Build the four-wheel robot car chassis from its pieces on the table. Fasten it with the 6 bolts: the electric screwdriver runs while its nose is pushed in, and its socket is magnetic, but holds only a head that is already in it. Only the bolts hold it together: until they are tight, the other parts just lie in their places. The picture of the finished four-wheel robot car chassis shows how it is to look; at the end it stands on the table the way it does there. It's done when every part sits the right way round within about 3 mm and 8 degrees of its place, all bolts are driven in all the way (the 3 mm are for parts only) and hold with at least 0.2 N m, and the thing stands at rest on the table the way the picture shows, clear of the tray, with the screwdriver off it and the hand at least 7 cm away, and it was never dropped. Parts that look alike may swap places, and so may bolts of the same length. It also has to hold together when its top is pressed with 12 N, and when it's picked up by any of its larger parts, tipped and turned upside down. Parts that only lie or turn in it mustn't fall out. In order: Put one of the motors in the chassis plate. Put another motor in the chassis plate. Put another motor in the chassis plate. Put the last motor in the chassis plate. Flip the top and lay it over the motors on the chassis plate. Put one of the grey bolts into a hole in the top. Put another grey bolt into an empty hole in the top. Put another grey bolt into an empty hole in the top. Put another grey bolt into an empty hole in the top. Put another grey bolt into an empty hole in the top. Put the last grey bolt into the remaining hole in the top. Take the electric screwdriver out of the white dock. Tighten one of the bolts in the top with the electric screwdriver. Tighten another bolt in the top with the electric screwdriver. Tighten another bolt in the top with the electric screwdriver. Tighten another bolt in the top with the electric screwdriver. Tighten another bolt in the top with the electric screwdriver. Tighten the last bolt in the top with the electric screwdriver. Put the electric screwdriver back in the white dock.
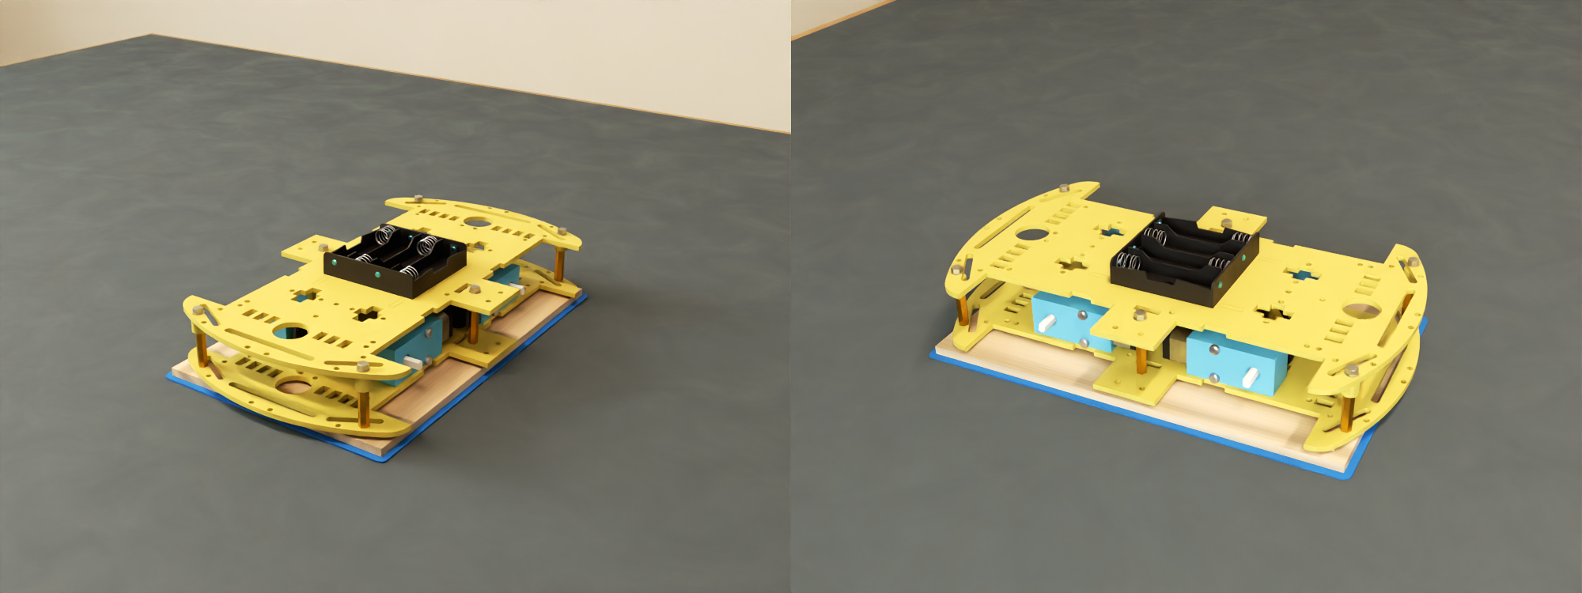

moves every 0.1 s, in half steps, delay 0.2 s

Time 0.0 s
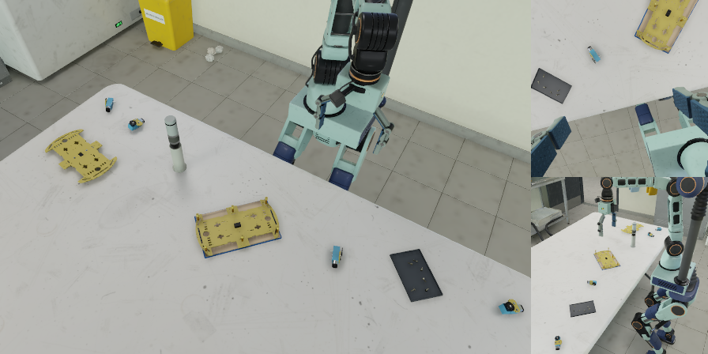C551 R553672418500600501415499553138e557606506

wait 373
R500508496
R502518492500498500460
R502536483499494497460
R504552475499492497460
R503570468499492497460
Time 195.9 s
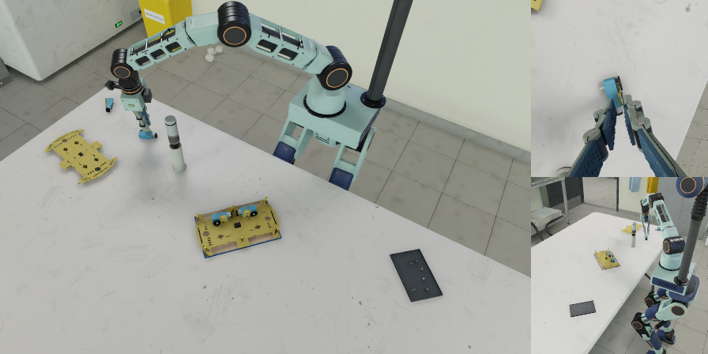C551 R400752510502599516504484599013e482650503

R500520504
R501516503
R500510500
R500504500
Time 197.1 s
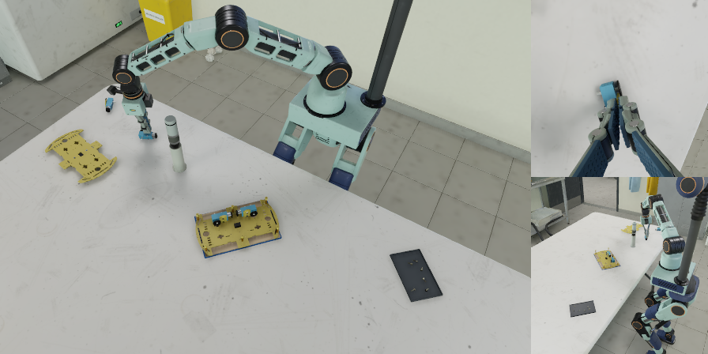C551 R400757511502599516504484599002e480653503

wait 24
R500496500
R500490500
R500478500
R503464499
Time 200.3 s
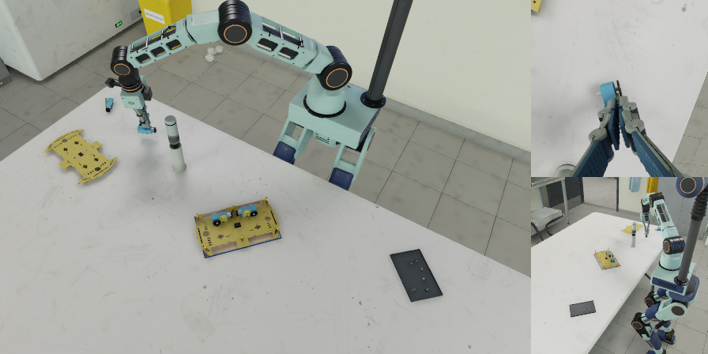C551 R401746510502599515504485599002e484647503

R532424460494496499500
R532422456494496499500
R535422455492496498500
R535420455492496498500
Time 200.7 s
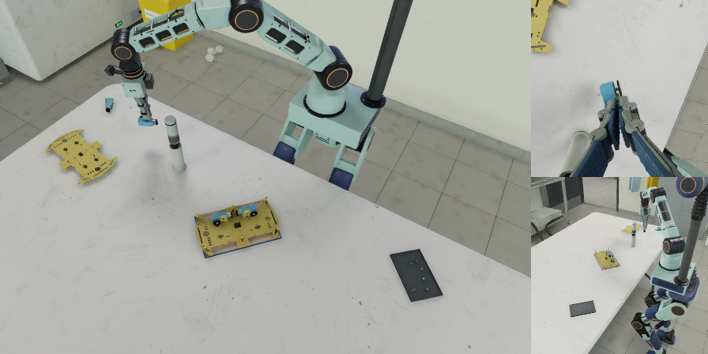C551 R408730502501599510501490599002e492636503

R536420453494496499500
R535422455494496499500
R536422453492496498500
R533424454492496498500
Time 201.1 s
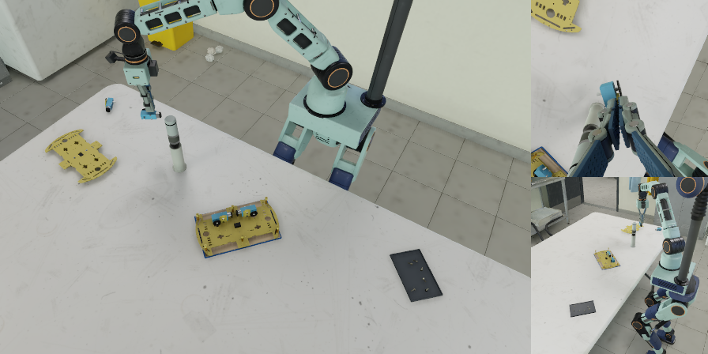C551 R416712492501600505498495600002e501627502

R535430451492496498500
R541440445491496500500
R548458439491494500500
R551478434489494499500
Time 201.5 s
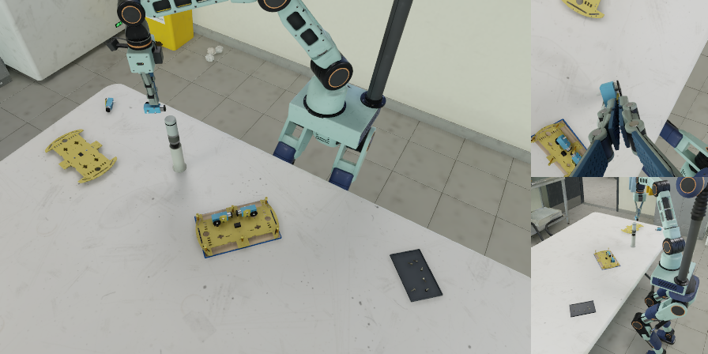C551 R424697481501600499495501600002e509622502

R553500430488494501500
R555520430488494501500
R554536431488494501500
R551550434489494499500
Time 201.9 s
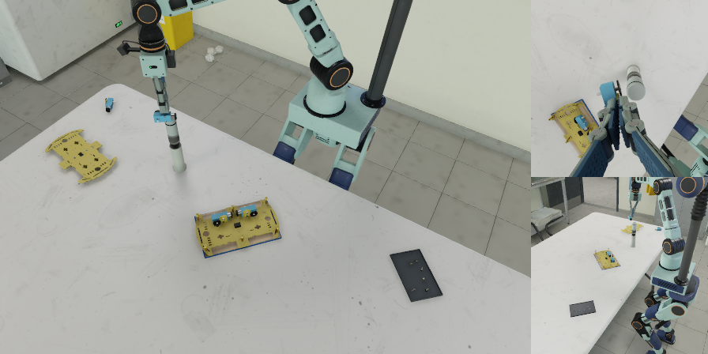C551 R434695468501600492491508599002e516618502

R548554439489494499500
R548556439490494502500
R548554439489494503500
R548554439490494502500
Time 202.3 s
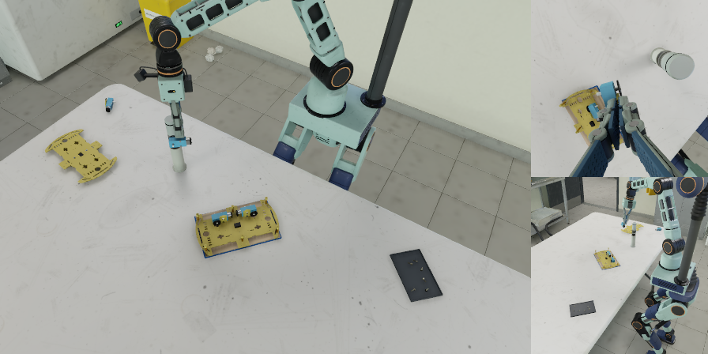C551 R446708451501599483486517598002e522615500

R550556436488494501500
R550558436488494501500
R551556437490494502500
R548556439490496502500
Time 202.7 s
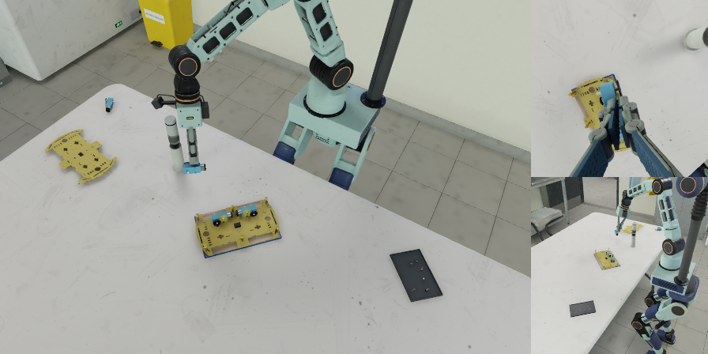C551 R457720437501597476481524595002e524615498

R549556438490496502500
R549556438490494502500
R547554441489494503500
R547554441489496503500
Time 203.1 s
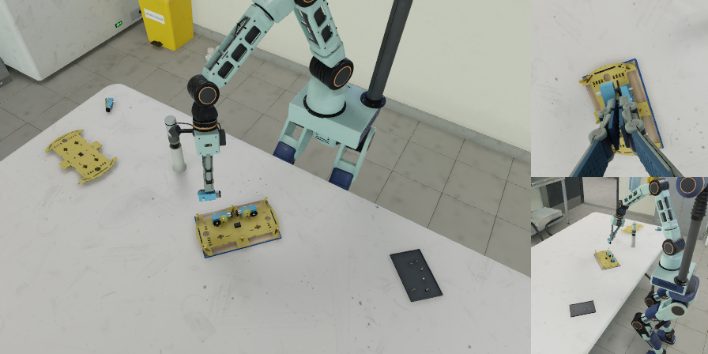C551 R468733423501595469477530593002e523617493

R543556448490496502500
R532554460493496501500
R521548473
R510540485496498500500
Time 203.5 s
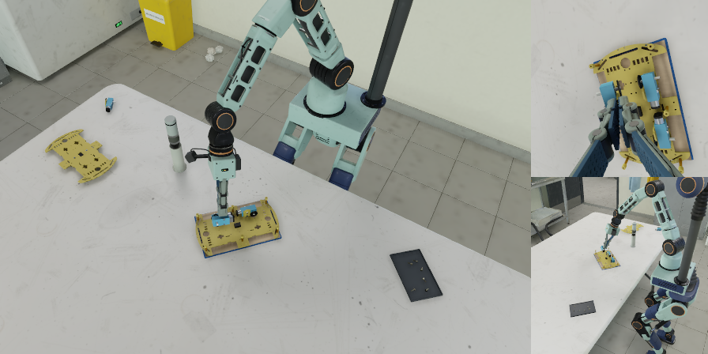C551 R477745412500593463473536590002e519621488

R506530494
R500518500
R500510500
hold
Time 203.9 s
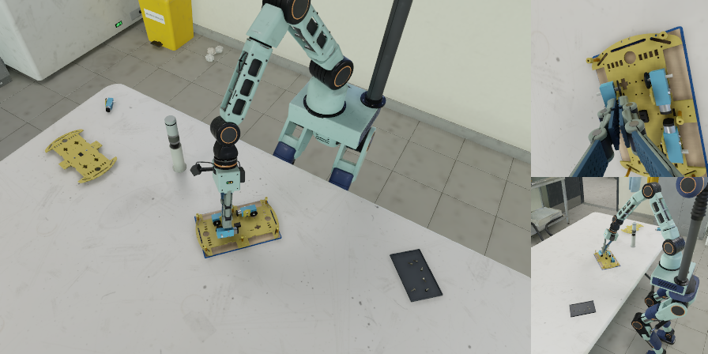C551 R478752410501592461473537589002e515624486

hold
hold
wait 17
R500504500
R500508500
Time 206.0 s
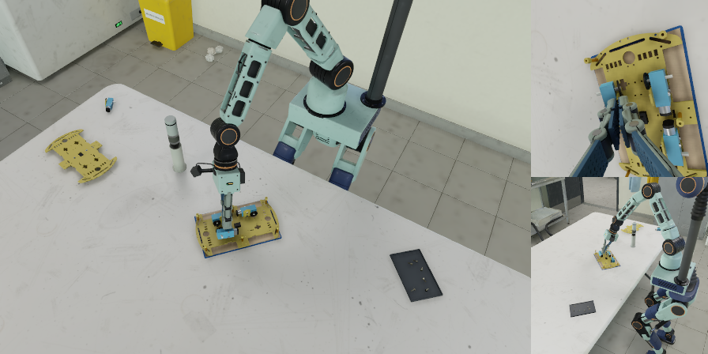C551 R478753410501592461473537589002e515624485

R500508500
R500508500498500499500
R499508502
R499506502
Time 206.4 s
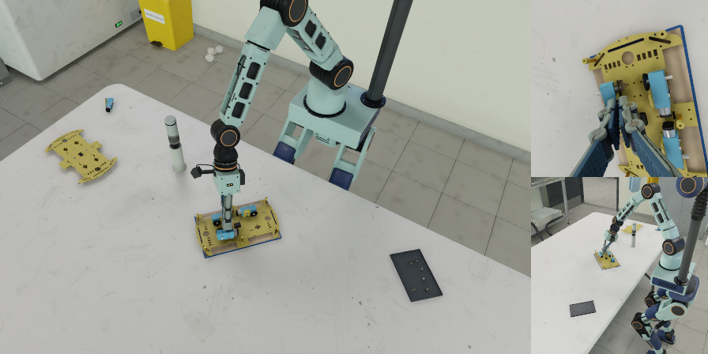C551 R478754410501592461473538588002e514625485

R502504501
R502504501
R502502501502500501500
R504502502504500502500
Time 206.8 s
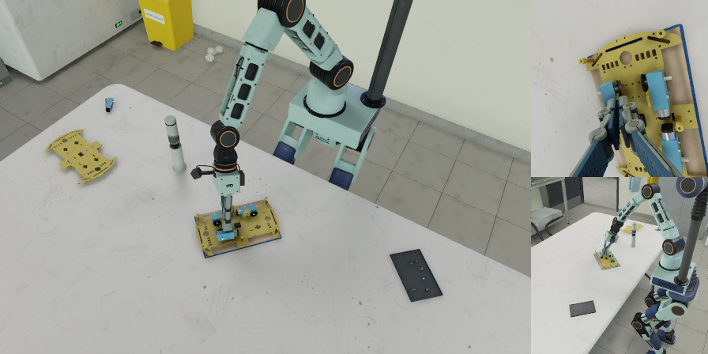C551 R478756410501592460473538588002e513626485

R504502502505500503500
R504502502508498502500
R504500497518498500500
R506500494526498502500
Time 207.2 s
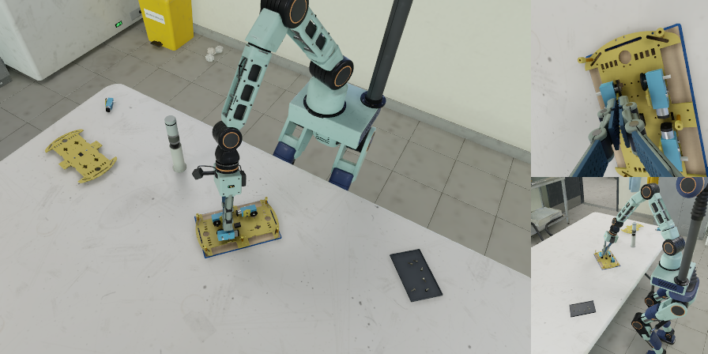C551 R478756410499593464472535589002e515625483

R507500490529498504500
R506500489528500503500
R505502491523500503500
R506504494520500501500
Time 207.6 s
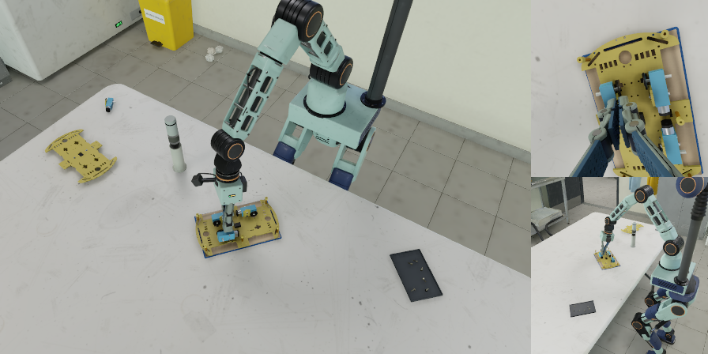C551 R479755409497598481470518594002e523627473

R506504494518500500500
R503504495517498498500
R500504496513498493500
R496504498506500489500
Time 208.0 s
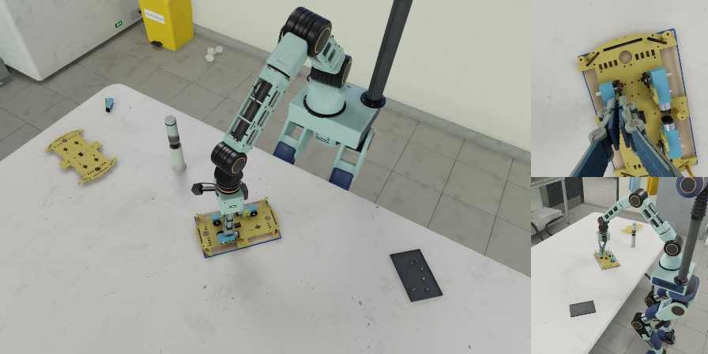C551 R479755407496600497470502595002e528633463

R496502498502500492500
hold
R496500498
R495500497
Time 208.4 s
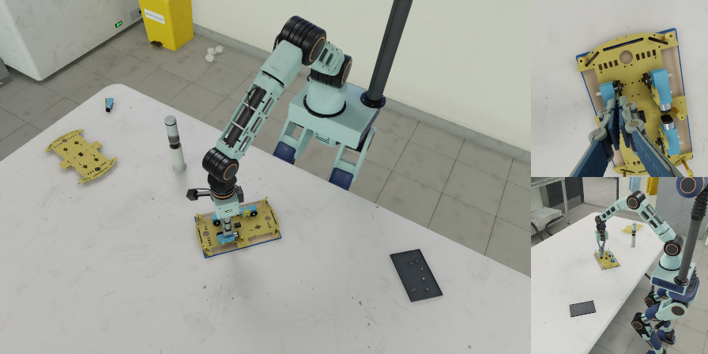C551 R478755406502600500470501595002e525635462

hold
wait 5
R496500498
R498500499499500502506
hold
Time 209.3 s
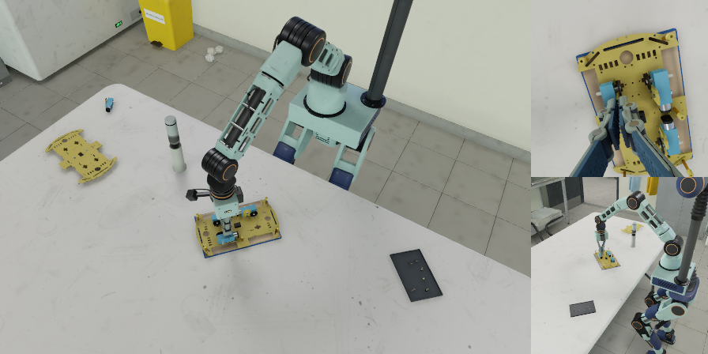C551 R478755406502600500470500595002e525636461

R498500499499500502514
R498500499500500500504
R500500500500500500500
hold
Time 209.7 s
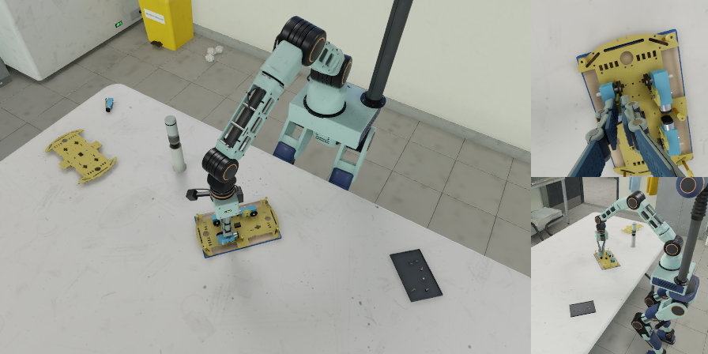C551 R478755406501600500470501595016e525635462

hold
hold
R501500498500500500503
hold
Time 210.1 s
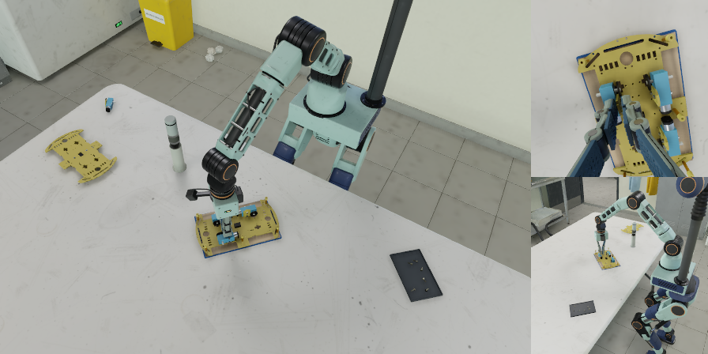C551 R478755406501600500470501595010e525635462

R500500500
hold
hold
hold
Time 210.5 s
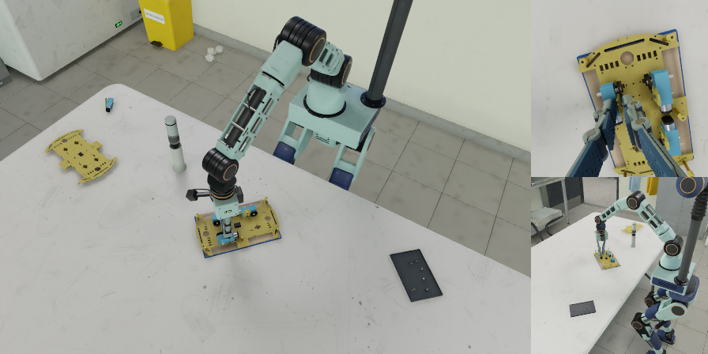C551 R478755406501600500470501595013e525635462

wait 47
R500496500
R500492500
R500484500
R500476500
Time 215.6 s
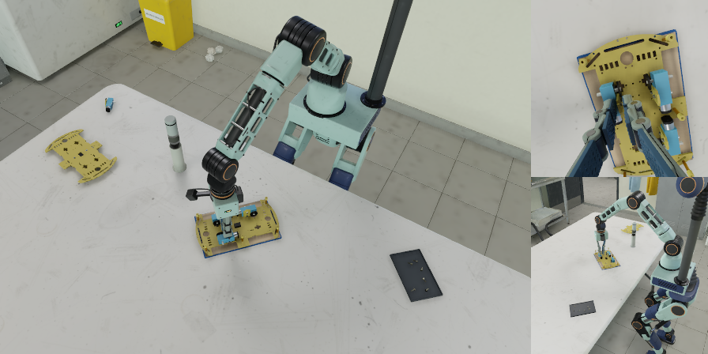C551 R478754406501600500470501595013e525635462

R500470500
R500470500
R500476500
R500484500
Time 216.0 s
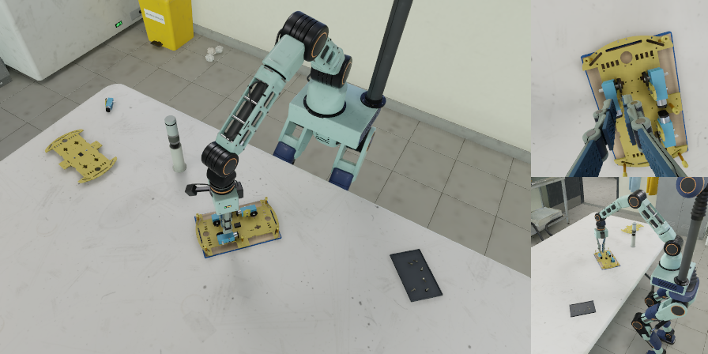C551 R478748406501600500470501595013e526633464

hold
hold
R499500502
hold
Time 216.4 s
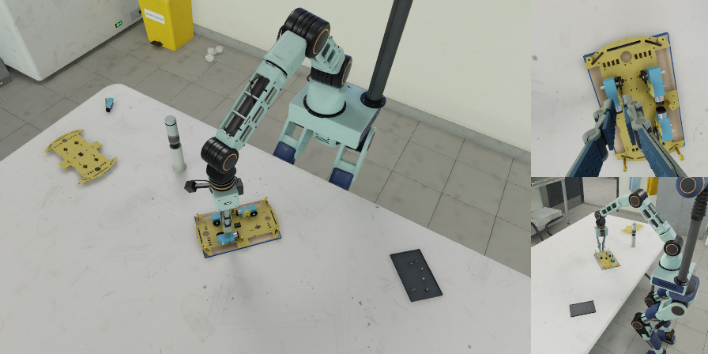C551 R478746406501600500470501595013e527632464

hold
B500498500
B500494500
R500500500 B500487500
B500480500
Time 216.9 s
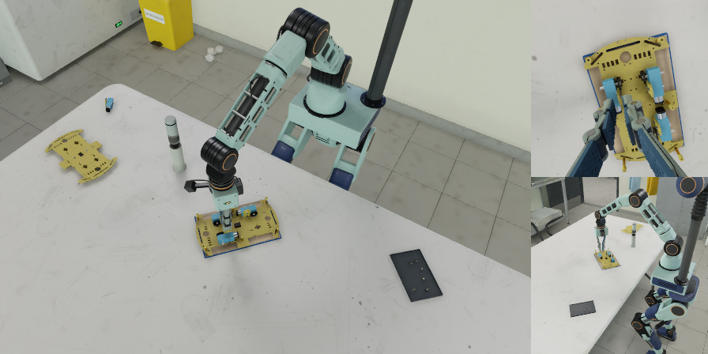C551 R477746406501600500470501595013e526632465

B500475500
B500470500
B500468500
B500467500
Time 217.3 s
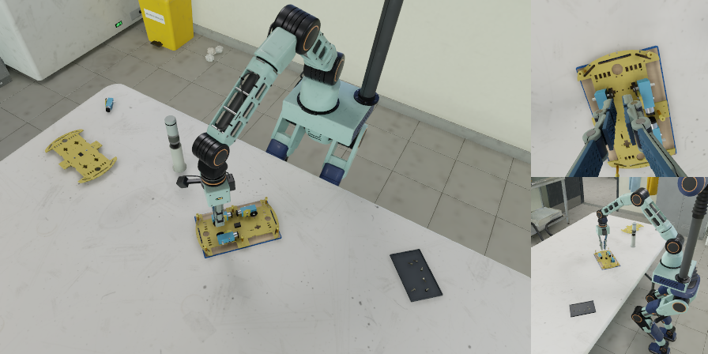C551 R471746410501600500470501595013e520632469

B500467500
B500468500
B500472500
B500476500
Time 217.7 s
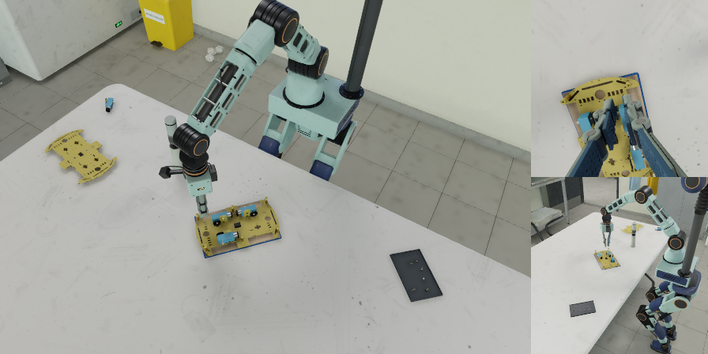C551 R457746419501600500470501595013e504632478

B500481499
B500487500
hold
hold
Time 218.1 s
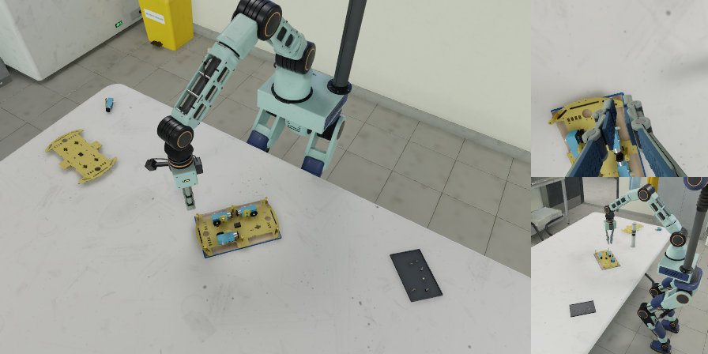C551 R448746424501600500470501595013e497632483

hold
hold
hold
hold
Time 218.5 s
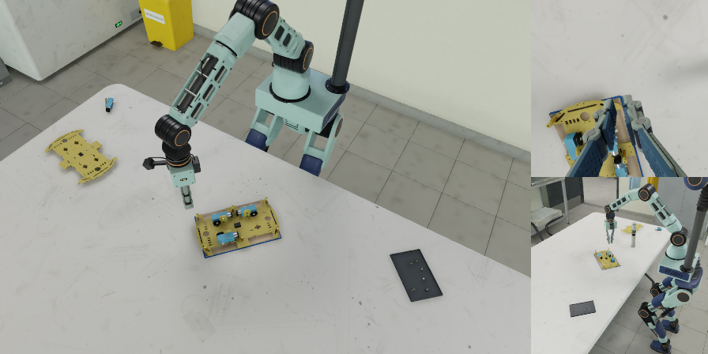C551 R448746424501600500470501595013e497632483

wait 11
R495498504500498500500
R490496515500496500517
R477494531499492502500
R465490545499486502500
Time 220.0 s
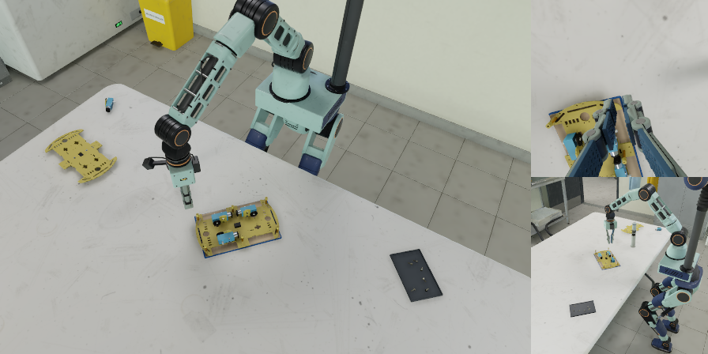C551 R448746425501600500469501595013e497631484

R455488560501482503500
R447486571501478503500
R445484575501478503500
R443484578501478503500
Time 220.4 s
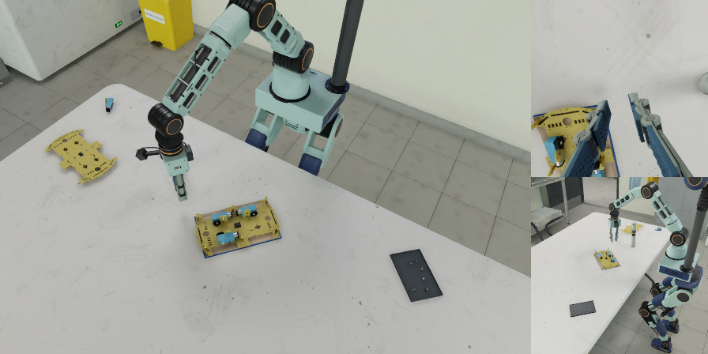C551 R439744436500600500458500591030e493627491

R443484578501476503500
R444484577501476503500
R442486576503478504500
R442488576503478504500
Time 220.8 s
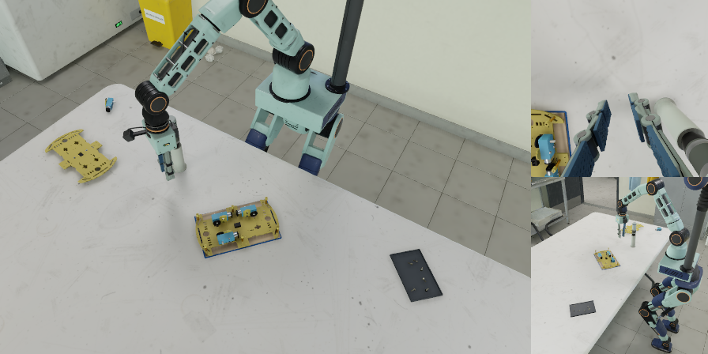C551 R427740453498600499443499582030e489624500

R442490576501476503500
R441492577501476503500
R440498579503478504500
R442504580502478505500
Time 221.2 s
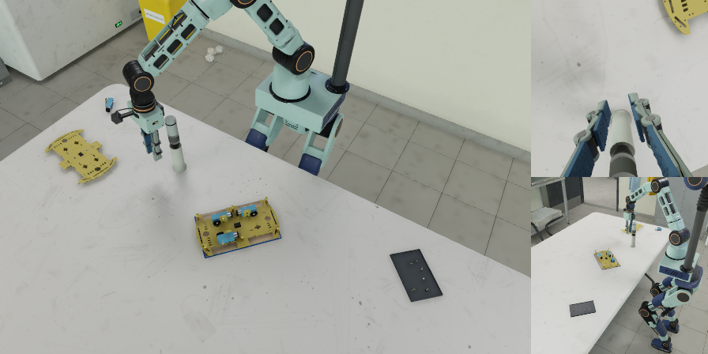C551 R414738470496600499429498570030e483623508

R443510578502476505500
R442512580503476504500
R439512576503478504500
R438512578503478504500
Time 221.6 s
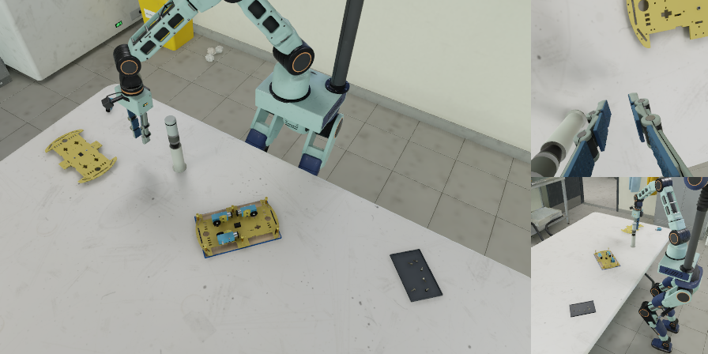C551 R401739487493600499418495556030e477625515

R441512577503476504500
R443512578503476504500
R443512578502478505500
R440512579502478505500
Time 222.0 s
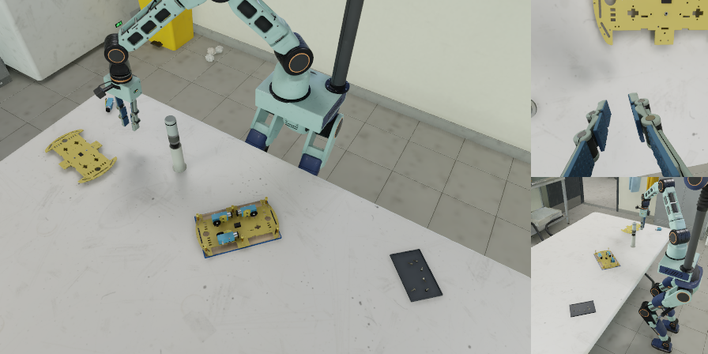C551 R388742504491600499409492541030e468629523

R441512577503476504500
R441512577503476504500
R441512577502478505500
R444512577503478506500
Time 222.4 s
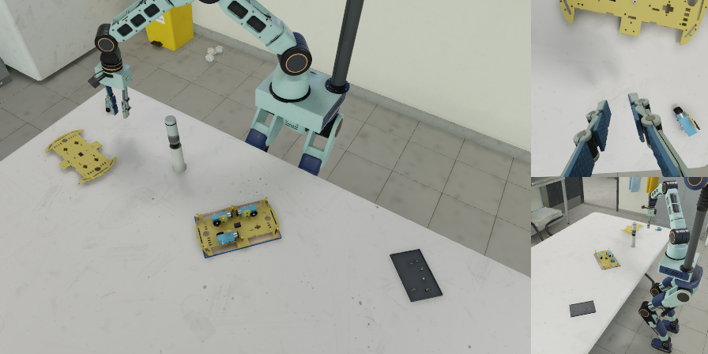C551 R375744522489599499403490524030e460636532

R444514577504478505500
R445514570503478504500
R451516562503482504500
R461516552503486504500
